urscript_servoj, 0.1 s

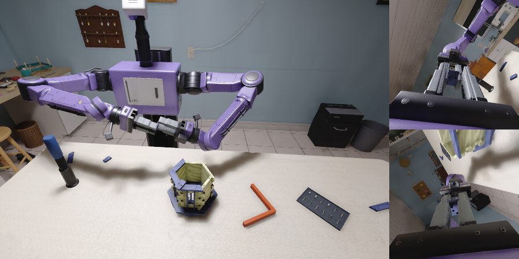R joints 100 37 82 115 129 23 62, 416 118 228, 0 94 -35, -31 -33 -89, 19. L joints 131 73 21 123 60 -78 -8, 384 140 230, 1 -94 35, -32 -34 -89, 33. Torso joints 631. Base. Camera 993 315 620, -83 -6 -56, -7 100 1
servoj([1.7524, 0.6440, 1.4305, 2.0142, 2.2477, 0.3940, 1.0805]) # right
rq_move(203) # right
servoj([2.2850, 1.2702, 0.3729, 2.1549, 1.0487, -1.3656, -0.1462]) # left
rq_move(166) # left
set_torso([0.631])
set_base([0.000, 0.000, 0.0000])

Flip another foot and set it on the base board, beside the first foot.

rq_move(255) # right
servoj([2.2797, 1.2620, 0.3787, 2.1539, 1.0537, -1.3629, -0.1538]) # left
